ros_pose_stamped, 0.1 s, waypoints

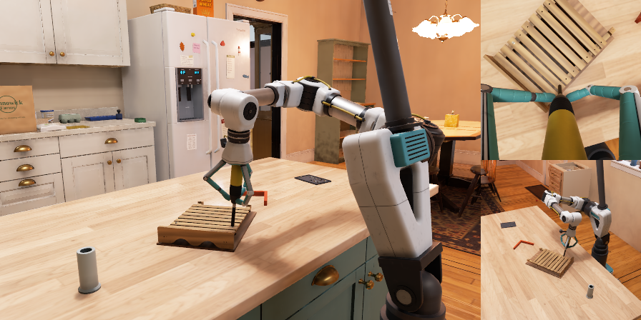R 476 105 101, 17 -8 -98, -70 -71 -7, 21, tips 0 -17 166, 14 9 165, -15 8 165. Base. Camera -261 805 446, 70 -69 -20, -70 -71 -1
pose: {position: {x: 0.4762, y: 0.1054, z: 0.1012}, orientation: {x: 0.920, y: -0.379, z: 0.095, w: 0.002}}
gripper: {position: 0.0206}
thumb: {thumb_x: 0.0000, thumb_y: -0.0166, thumb_z: 0.1657}
index: {index_x: 0.0143, index_y: 0.0085, index_z: 0.1655}
middle: {middle_x: -0.0146, middle_y: 0.0084, middle_z: 0.1654}
base: {forward: 0.0000, left: 0.0000, turn_left: 0.000}

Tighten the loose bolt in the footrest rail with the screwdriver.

pose: {position: {x: 0.4802, y: 0.1044, z: 0.1020}, orientation: {x: 0.923, y: -0.380, z: 0.057, w: 0.006}}
gripper: {position: 0.0064}
thumb: {thumb_x: 0.0000, thumb_y: 0.0025, thumb_z: 0.1543}
index: {index_x: -0.0097, index_y: -0.0045, index_z: 0.1485}
middle: {middle_x: 0.0098, middle_y: -0.0082, middle_z: 0.1443}
base: {forward: 0.0000, left: 0.0002, turn_left: 0.000}
